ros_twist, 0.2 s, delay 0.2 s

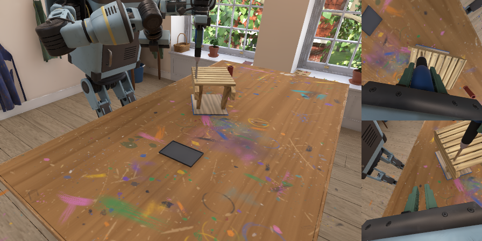R 446 -130 317, -31 54 -78, 87 50 0, 15. L 519 59 342, -1 -2 -100, -59 80 0, 36. Base. Camera 1076 -859 563, -50 71 -50, 81 58 2

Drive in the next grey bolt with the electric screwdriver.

right_twist: {linear: {x: 0.000, y: 0.000, z: 0.000}, angular: {x: 0.00, y: 0.00, z: 0.00}}
right_gripper: {position: 0.015}
left_twist: {linear: {x: 0.000, y: 0.000, z: 0.000}, angular: {x: 0.00, y: 0.00, z: 0.00}}
left_gripper: {position: 0.000}
cmd_vel: {linear: {x: 0.000, y: 0.000}, angular: {z: 0.00}}
